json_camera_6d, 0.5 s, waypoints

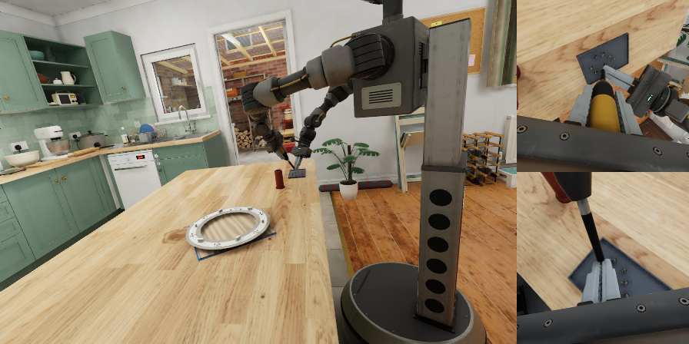R 211 -25 1399, -35 93 -14, -64 -12 76, 2. L 134 -94 1325, 56 61 56, 41 -79 45, 30. Base. Camera 440, -15 -95 -28
{"right": {"position": [0.211, -0.025, 1.399], "rotation": [-0.689, -0.353, -0.633, -0.636, -0.124, 0.762], "gripper": 0.002}, "left": {"position": [0.134, -0.094, 1.325], "rotation": [-0.719, 0.022, 0.695, 0.414, -0.789, 0.453], "gripper": 0.030}, "base": [0.000, 0.000, 0.000]}

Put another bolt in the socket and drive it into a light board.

{"right": {"position": [0.211, -0.026, 1.399], "rotation": [-0.692, -0.357, -0.628, -0.632, -0.123, 0.765], "gripper": 0.013}, "left": {"position": [0.133, -0.094, 1.325], "rotation": [-0.718, 0.021, 0.695, 0.415, -0.789, 0.453], "gripper": 0.001}, "base": [0.000, 0.000, 0.000]}
